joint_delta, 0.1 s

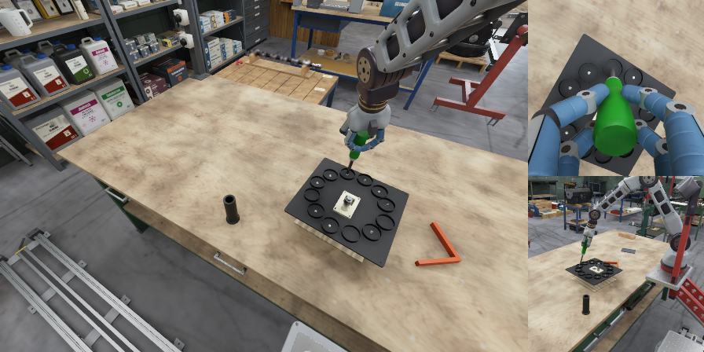R joints -27 30 103 -19 34 104, 810 238 276, 30 -5 -95, 43 -88 18, 11, tips 21 -14 144, 18 13 144, -18 4 141, -18 -5 142. Torso joints 475. Base. Head 30 48. Camera 247 229 684, 58 33 -74, 50 -87 0

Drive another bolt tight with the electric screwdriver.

R500499501500500500489t497526485i500461474m500471478r500530477 B500500500
